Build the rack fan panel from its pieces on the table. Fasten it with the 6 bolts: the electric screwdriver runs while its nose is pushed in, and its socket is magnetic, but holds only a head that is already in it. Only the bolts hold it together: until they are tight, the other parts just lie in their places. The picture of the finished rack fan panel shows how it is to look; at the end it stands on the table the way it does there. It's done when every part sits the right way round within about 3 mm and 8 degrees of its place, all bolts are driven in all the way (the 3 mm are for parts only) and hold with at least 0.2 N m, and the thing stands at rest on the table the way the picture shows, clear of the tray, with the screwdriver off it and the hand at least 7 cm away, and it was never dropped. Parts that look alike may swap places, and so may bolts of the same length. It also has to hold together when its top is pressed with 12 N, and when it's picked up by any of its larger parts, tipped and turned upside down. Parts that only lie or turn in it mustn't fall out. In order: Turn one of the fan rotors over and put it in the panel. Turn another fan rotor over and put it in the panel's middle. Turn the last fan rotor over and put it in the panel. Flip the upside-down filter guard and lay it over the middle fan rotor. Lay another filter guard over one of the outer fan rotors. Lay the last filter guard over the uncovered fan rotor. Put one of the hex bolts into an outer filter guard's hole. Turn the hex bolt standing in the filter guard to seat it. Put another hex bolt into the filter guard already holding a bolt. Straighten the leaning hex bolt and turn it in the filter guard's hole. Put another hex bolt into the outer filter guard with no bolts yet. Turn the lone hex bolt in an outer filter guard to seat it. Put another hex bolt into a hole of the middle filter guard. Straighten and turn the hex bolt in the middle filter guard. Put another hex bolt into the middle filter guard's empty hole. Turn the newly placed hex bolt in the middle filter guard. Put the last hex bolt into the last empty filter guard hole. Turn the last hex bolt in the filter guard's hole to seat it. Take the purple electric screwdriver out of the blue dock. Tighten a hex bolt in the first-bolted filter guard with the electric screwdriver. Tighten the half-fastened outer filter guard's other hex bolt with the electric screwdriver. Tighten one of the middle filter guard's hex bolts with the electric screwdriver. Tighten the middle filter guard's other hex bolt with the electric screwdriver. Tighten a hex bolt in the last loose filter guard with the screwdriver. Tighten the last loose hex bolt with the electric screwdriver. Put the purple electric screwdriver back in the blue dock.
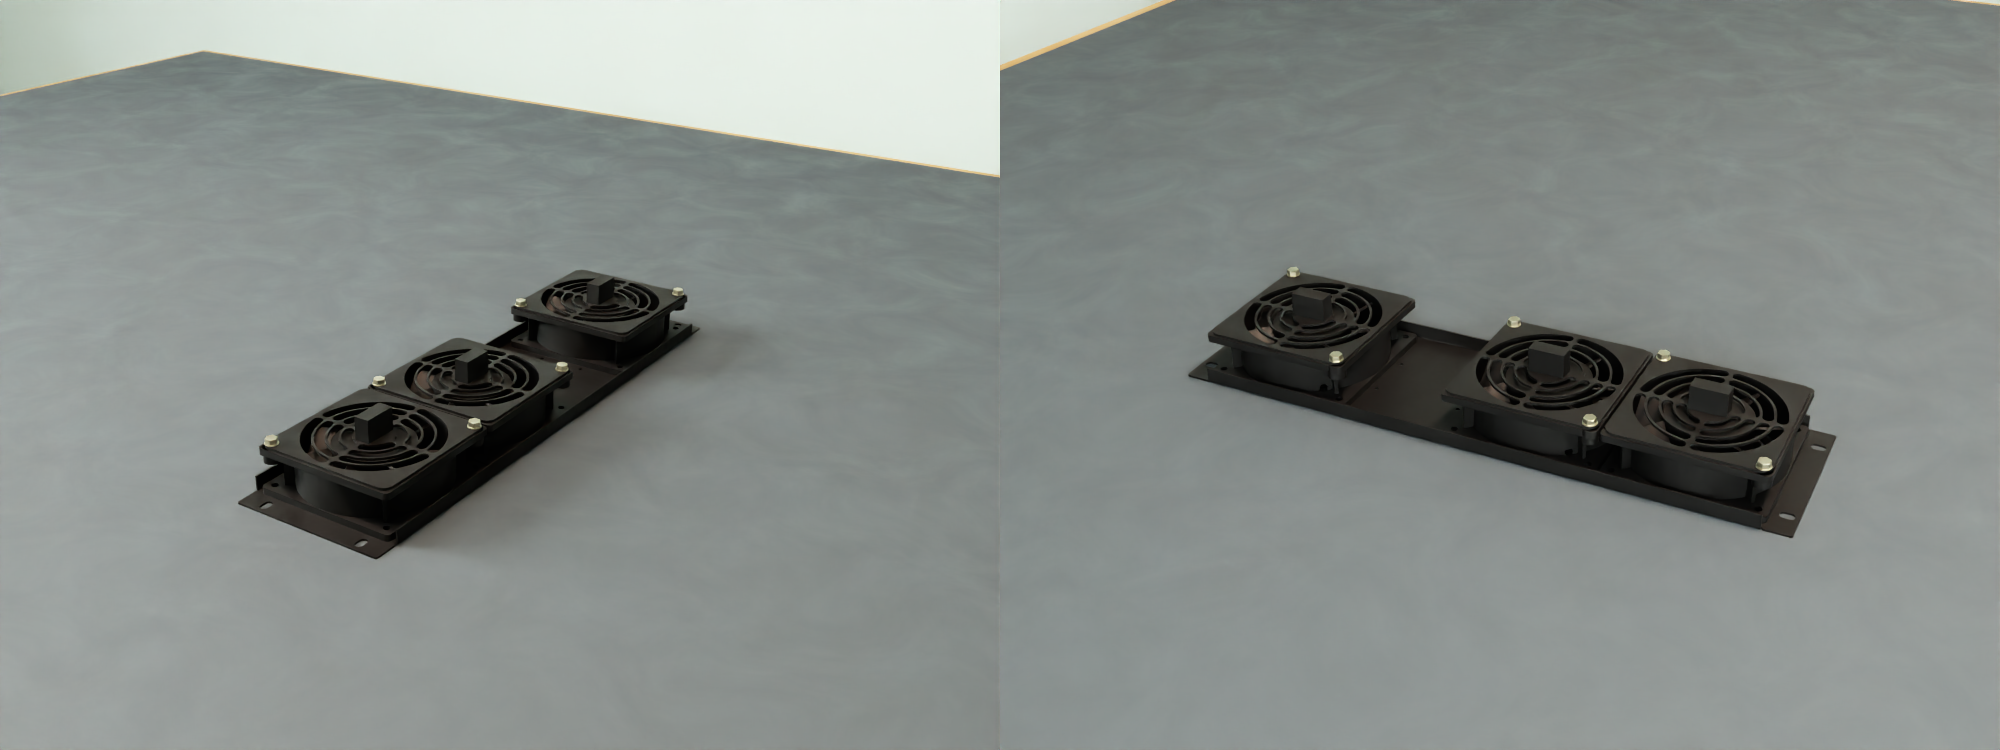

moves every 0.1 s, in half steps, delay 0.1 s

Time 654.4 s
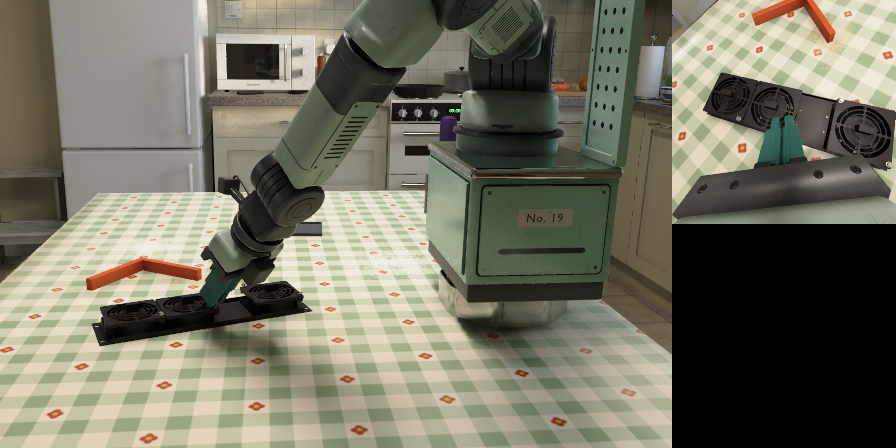C515 R457591488450577540563501578005e530482437

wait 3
R500498500
hold
R499496498
R499496498
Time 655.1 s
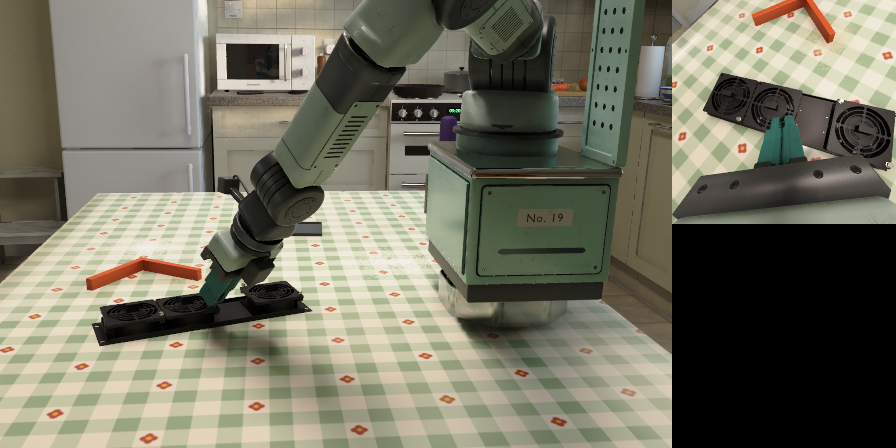C515 R457591488450577540563501578005e530482437

hold
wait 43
R503500501
hold
R502502499
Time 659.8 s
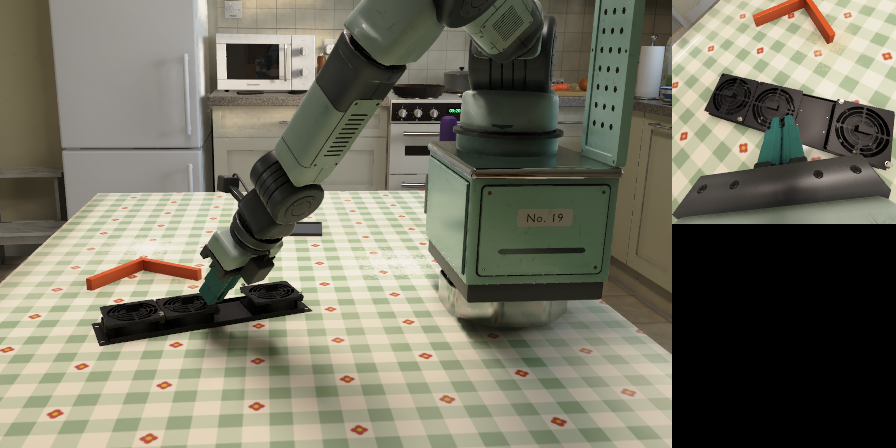C515 R457590488450577540563501578005e530482437

R500504500
R500504500
R500504500
R500506500
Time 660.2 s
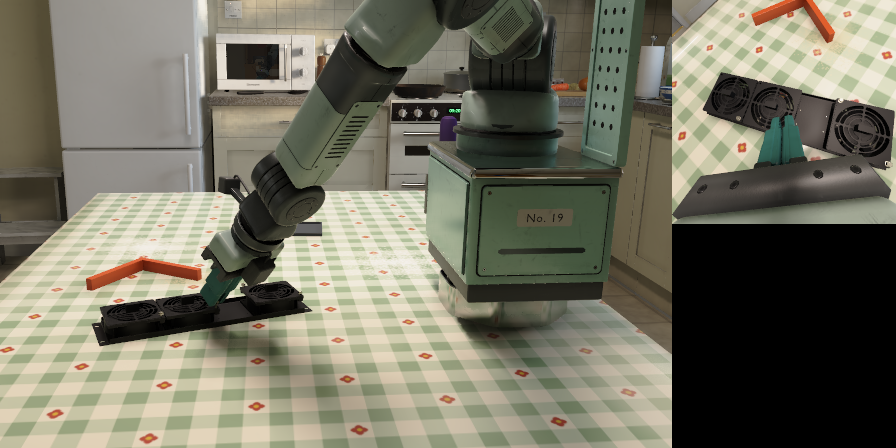C515 R457591488450577540563501578005e530482437

R500500500
hold
hold
hold
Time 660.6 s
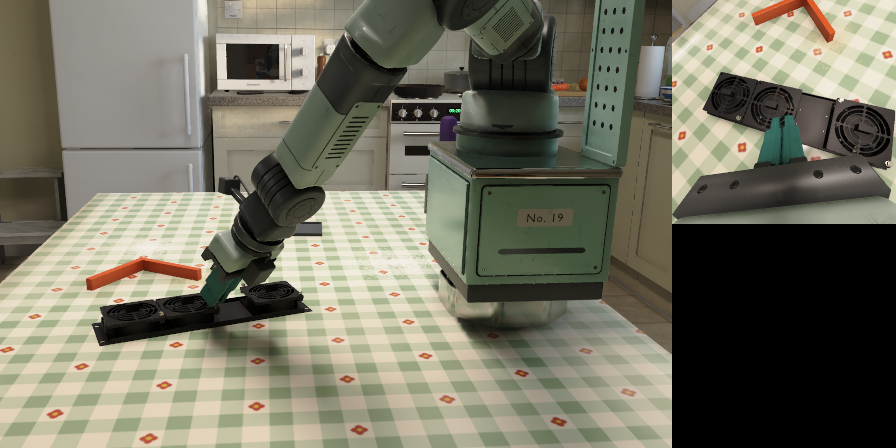C515 R457591488450577540563501578005e530482436

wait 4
R500498500
R501496497
R501496497
hold
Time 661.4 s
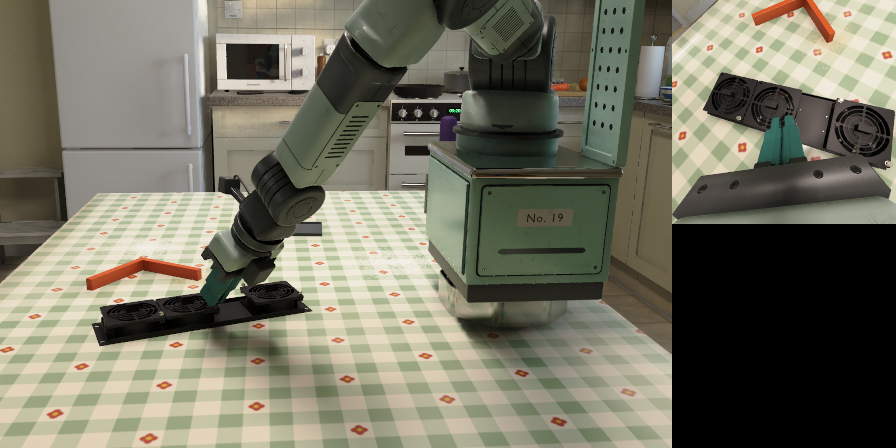C515 R457591487450577540563501578005e530482436

R500498500
hold
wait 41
R501500502
R499500503
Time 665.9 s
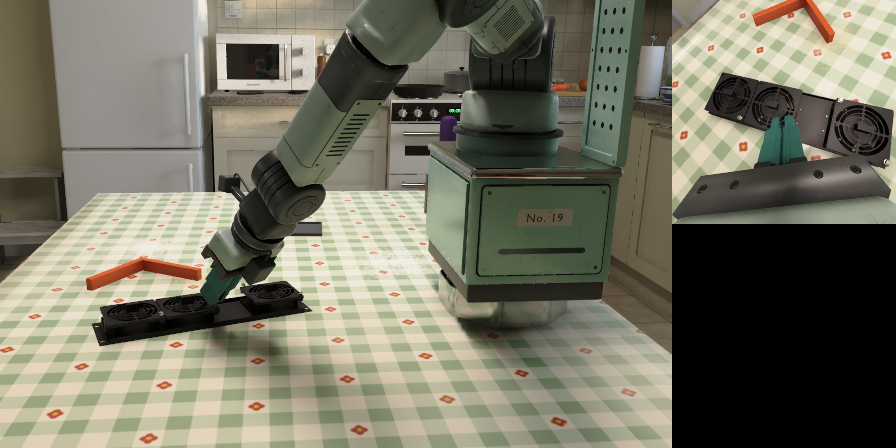C515 R457590487450577540563501578005e530482436

R499500503
R499502503
R501504502
R500506500
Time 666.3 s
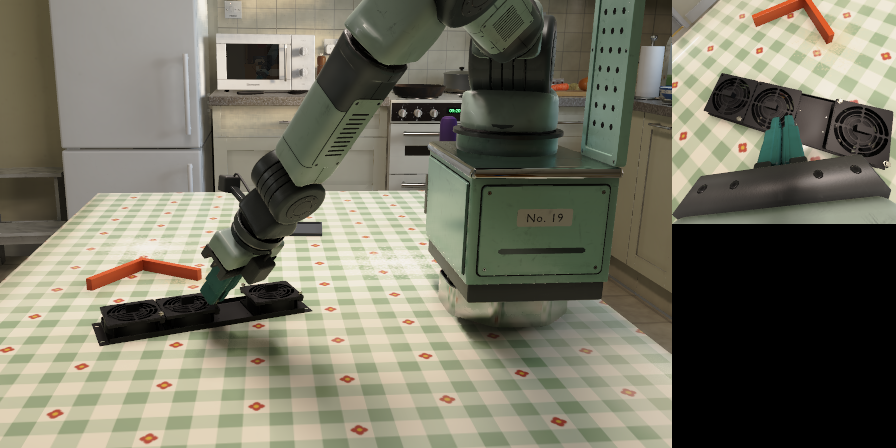C515 R457591488450577540563501578005e530482437

R500506500
R499504503
R499504503
hold
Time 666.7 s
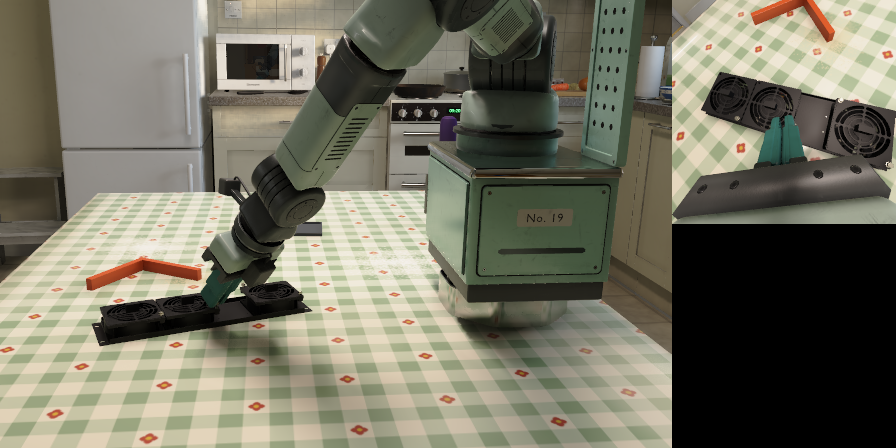C515 R457592488450577540563501578005e529483437

R500504500
hold
hold
hold
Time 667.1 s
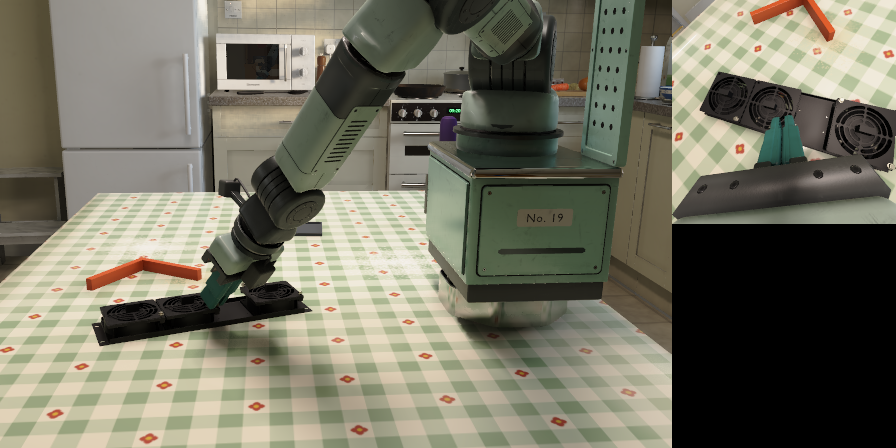C515 R457592488450577540563501578005e529483436

hold
Re505506496
hold
hold
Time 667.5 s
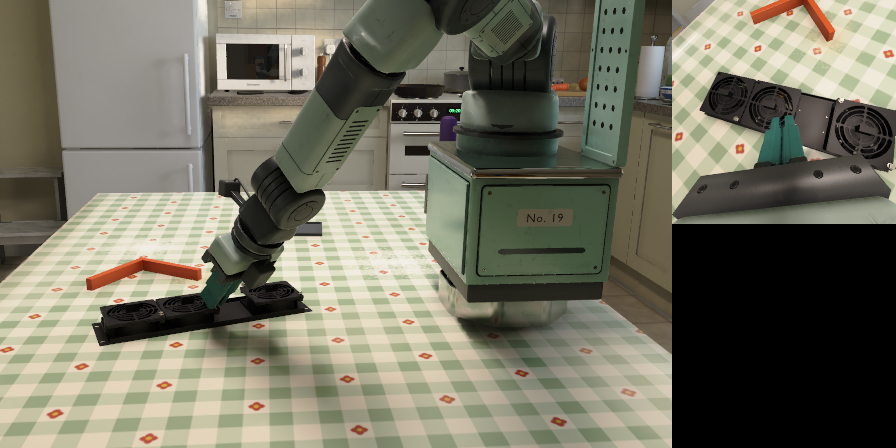C515 R457592488450577540563501578005e530484436

R498502501
hold
R499504498
hold
R501504497
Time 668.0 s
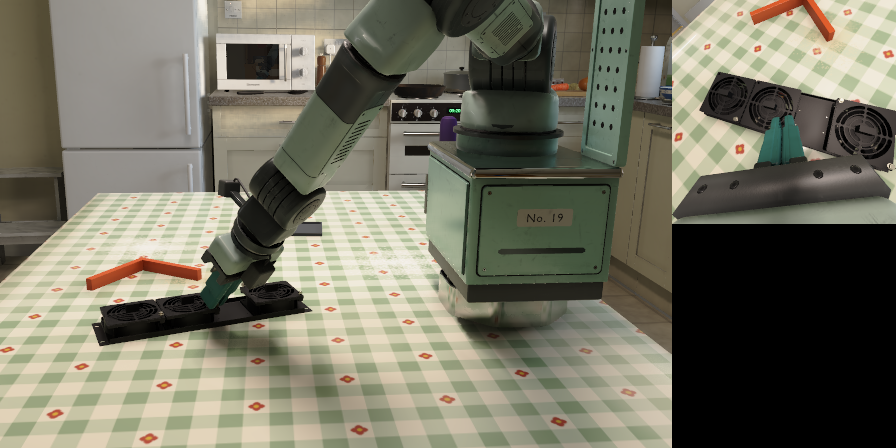C515 R457592488450577540563500578005e530484436

hold
R502504499
hold
R501504502
hold
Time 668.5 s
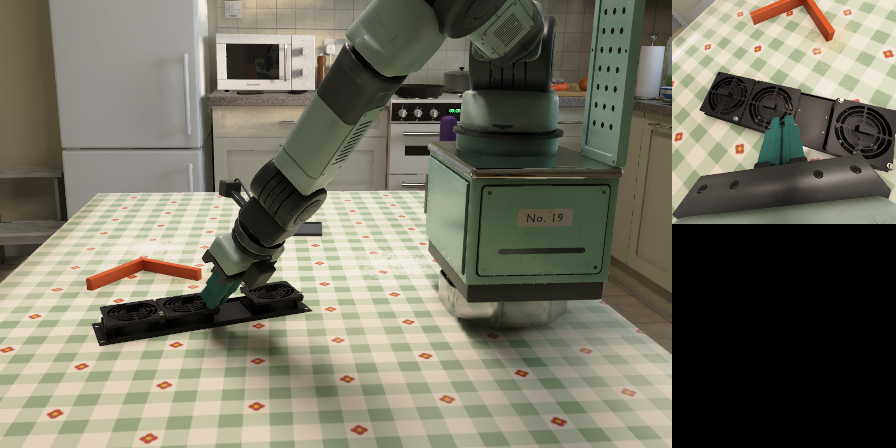C515 R457592488450577540563501578005e530484436

R498502501
hold
R500502500
hold
hold
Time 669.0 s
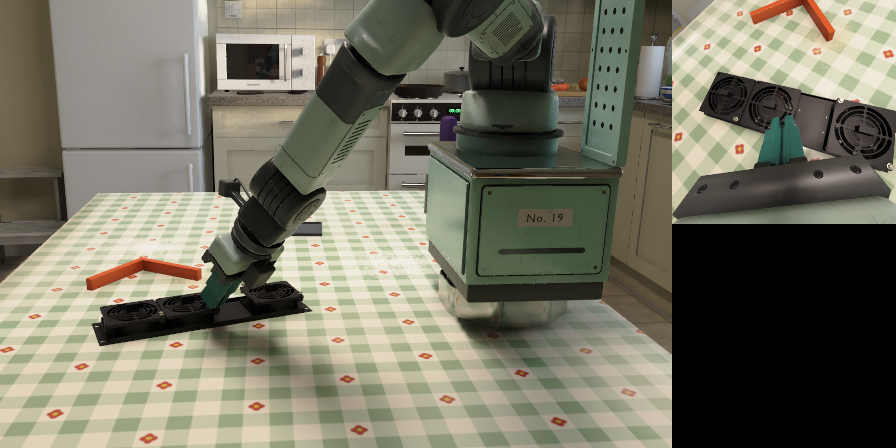C515 R457592488450577540563501578005e530484436

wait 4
R499502498
hold
R500502496
hold
R501504497
R502504499
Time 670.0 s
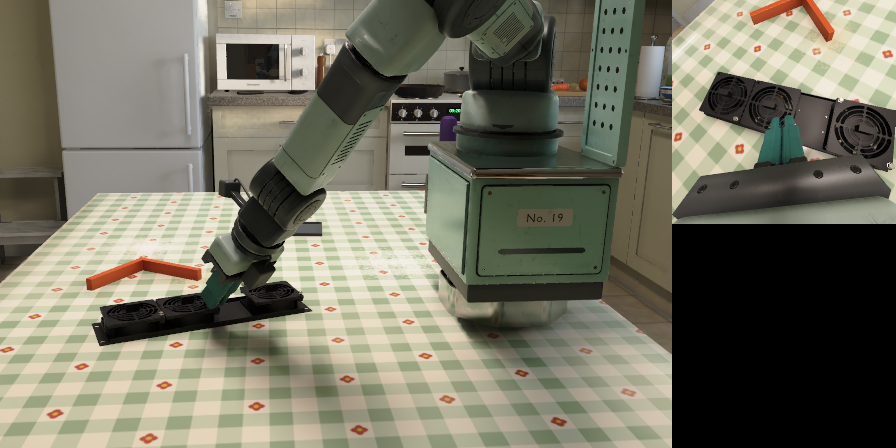C515 R457592488450577540563500577005e530484436

hold
R501504502
hold
R498502501
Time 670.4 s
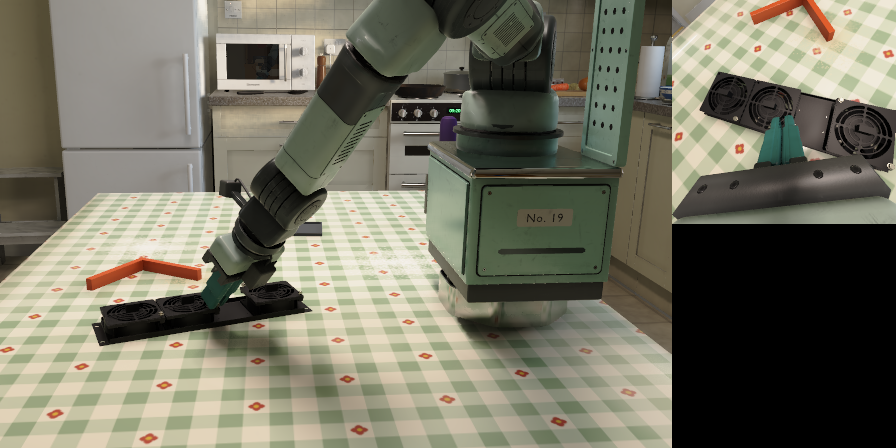C515 R457592488450577540563501578005e530484436

hold
R497502499
hold
R498504496
hold
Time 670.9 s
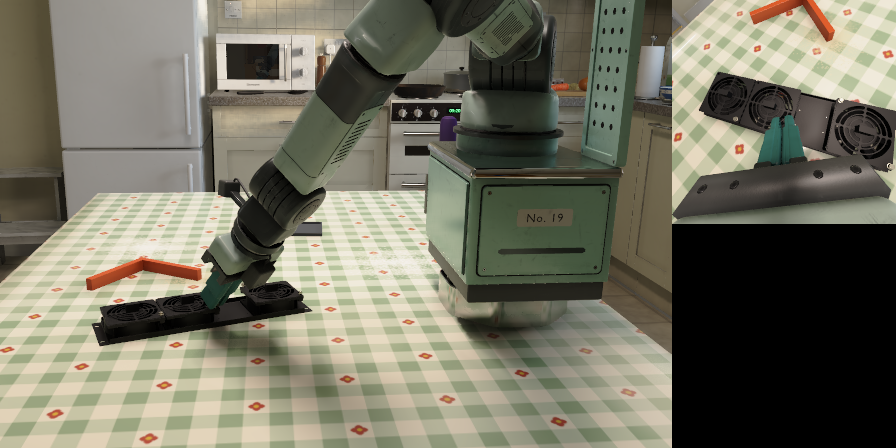C515 R457592488451577540563500578005e530484436

R499502498
hold
R500504500
hold
hold
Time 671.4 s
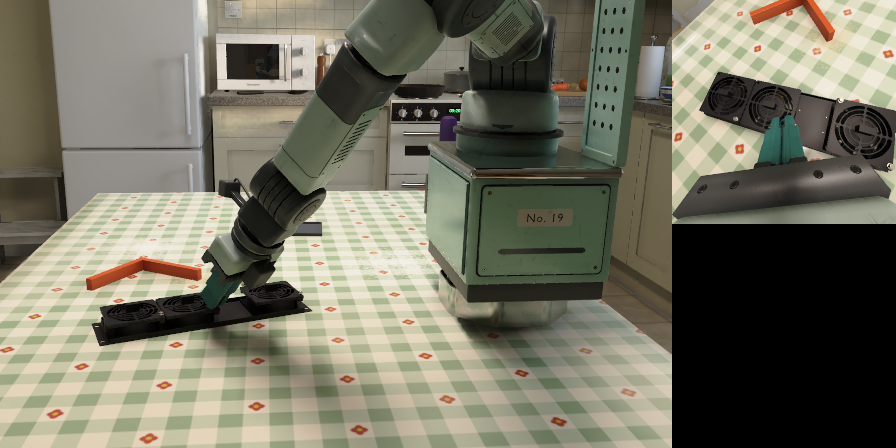C515 R457592488450577540563501578005e530484436

hold
hold
R500502500
R500500500
hold
hold
R500500500500500500515
R500500500500500500505
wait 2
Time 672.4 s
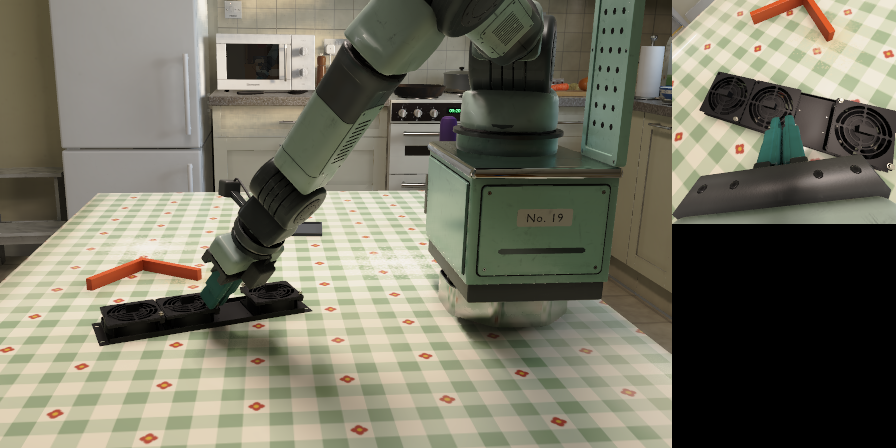C515 R457592488450577540563501578013e530484436

R500498500
R500494500
R500490500
R500488500
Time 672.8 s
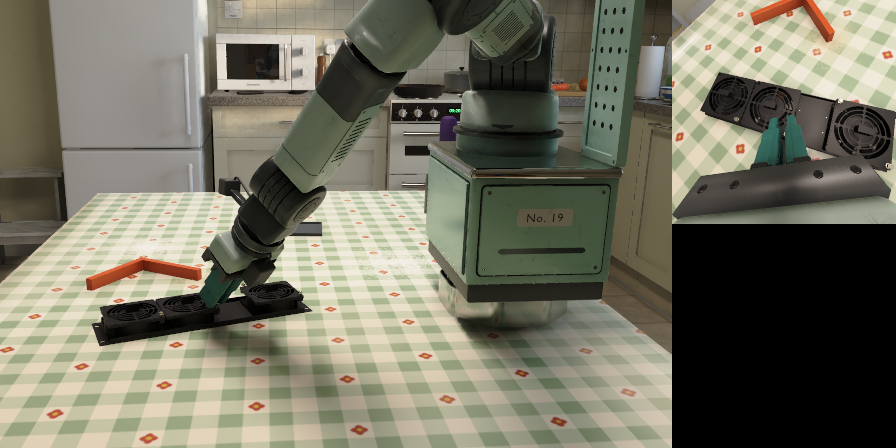C515 R457591488450577540563501578010e530483436

R500488500500500500516
R500490500
R499492498
hold
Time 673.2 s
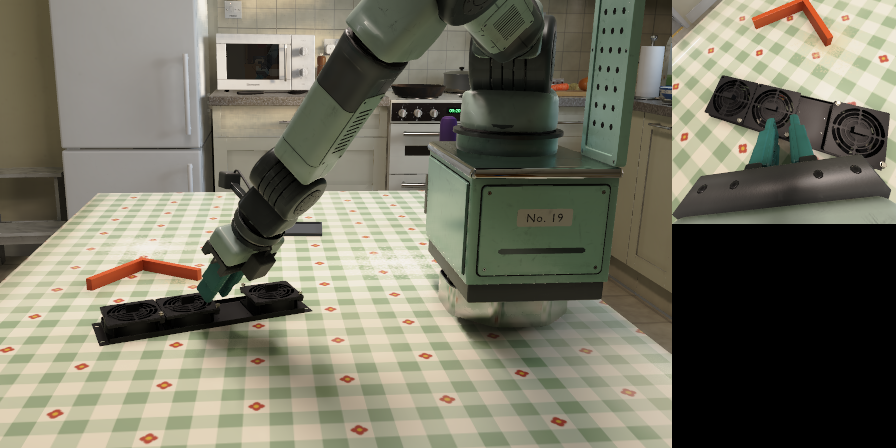C515 R457589488450577540563501578026e531481437

hold
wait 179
R500496500
R500492500499498498503
R500490500499496494500
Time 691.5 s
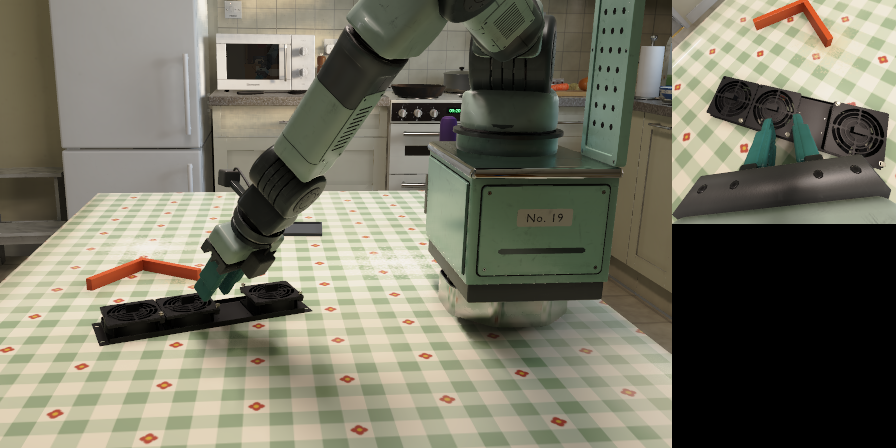C515 R457588488450577539563501578026e530480437

R502492499497494488500
R502494499494490483494
R502496499494488478500
R502500499492484473500
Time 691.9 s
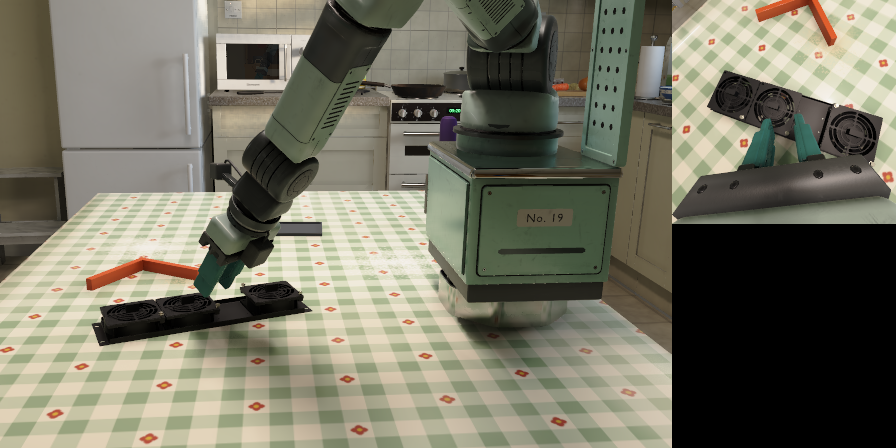C515 R458587488458584534557496582024e522470445

R504502498489482472500
R503502497489482472500
R503504497488480470500
R503504497487478471500
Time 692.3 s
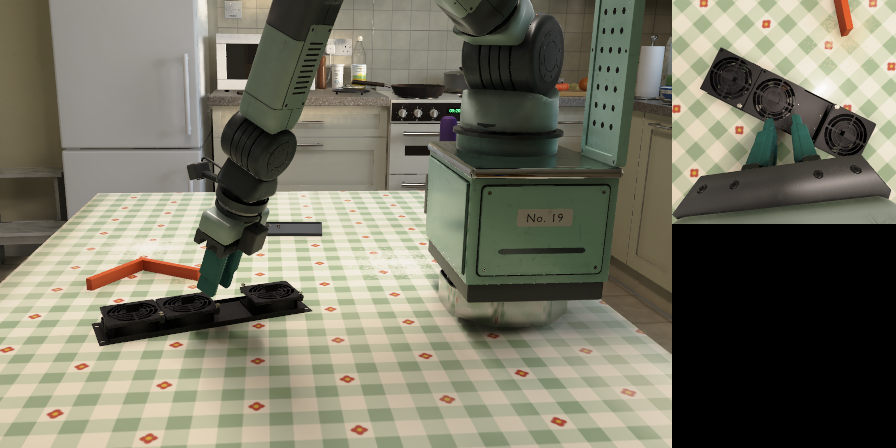C515 R458587487472594522544491590023e508458465

R501502497486480474500
R503500497486480475500
R504502498485480476500
R504504498485482476500
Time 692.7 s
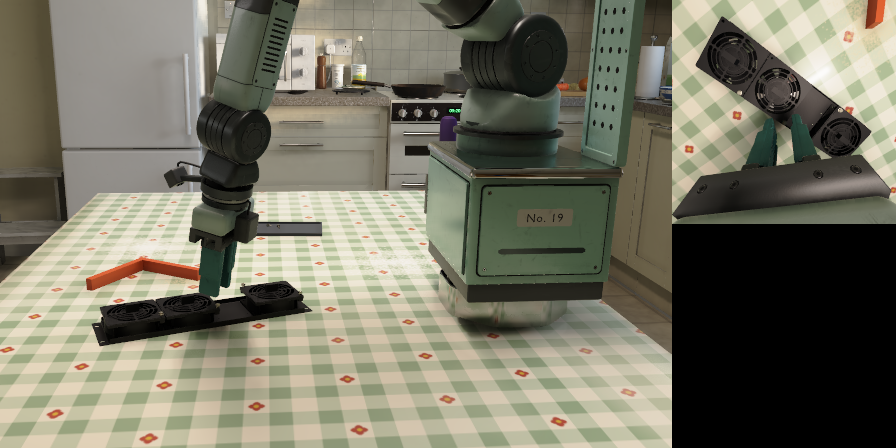C515 R459588487488599510528494596023e496454490

R504508498486484480500
R503510497488486484500
R501510497490490489500
R500508500
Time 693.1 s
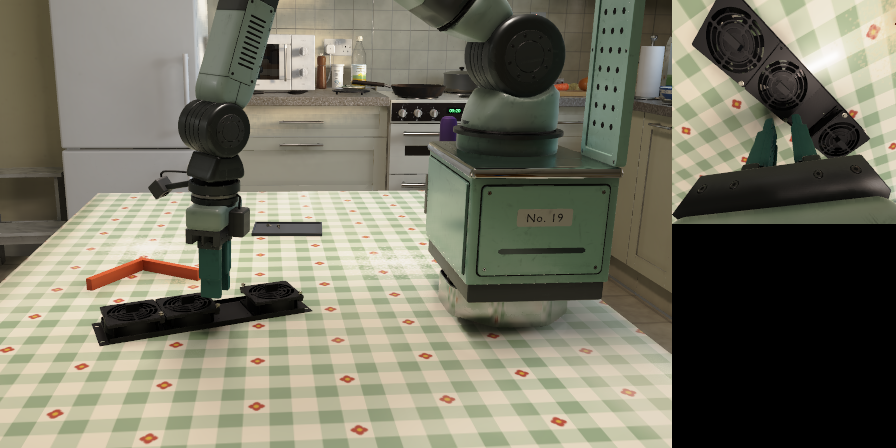C515 R459589486499600501517500598023e489457506

R500506500
hold
hold
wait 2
Re492508535
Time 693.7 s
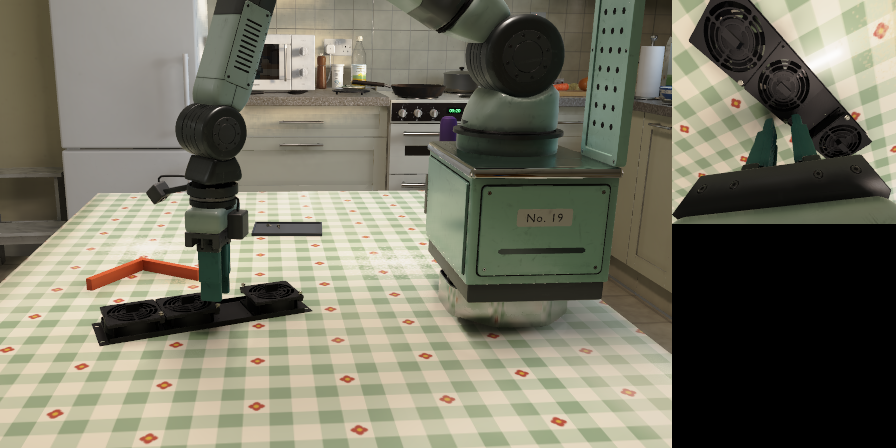C515 R459590486500600500517500599023e489458507

hold
hold
hold
hold
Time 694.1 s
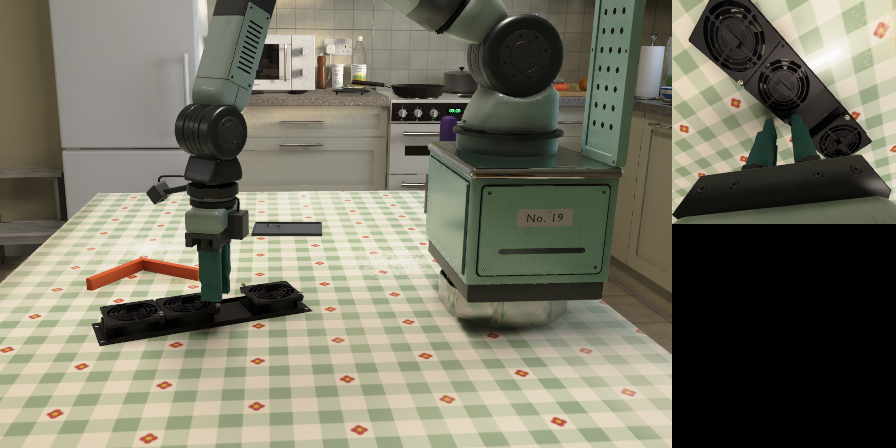C515 R459590486500600500517500599023e488459511

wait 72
R500502500498500501489
R501504502494500505500
R501506502489500510500
R501508502483500517500
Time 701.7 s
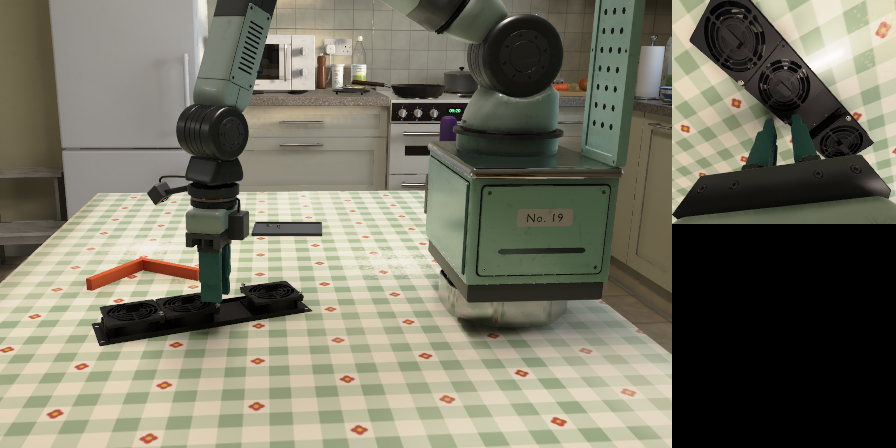C515 R459591486497600497517503598013e488458512

R503510501482500519500
R503508501484500518500
R503508501487500515500
R501506502
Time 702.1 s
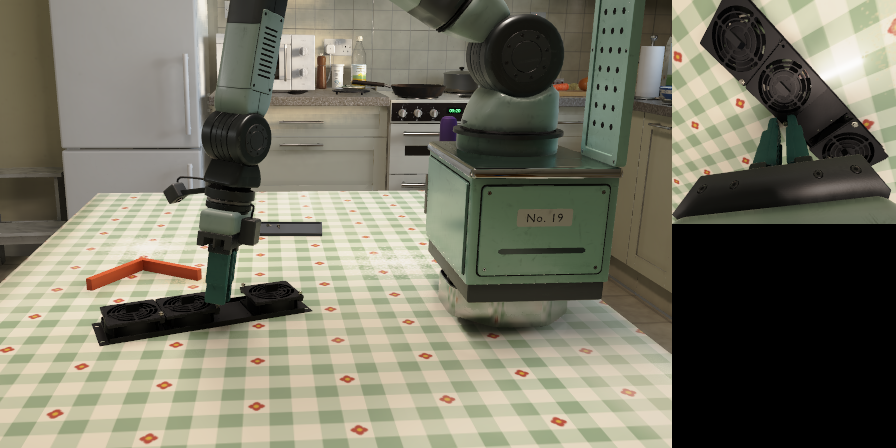C515 R460592487486598487516516597012e489457508

R500504500498498501487
hold
R500502500500500500500
hold
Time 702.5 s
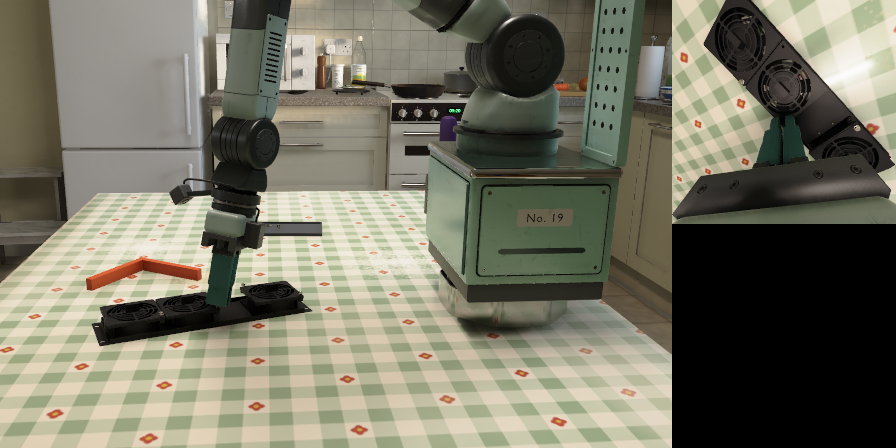C515 R460593487483597483515519597005e489458507

hold
hold
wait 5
R500502500505500496500
R500502500509500491500
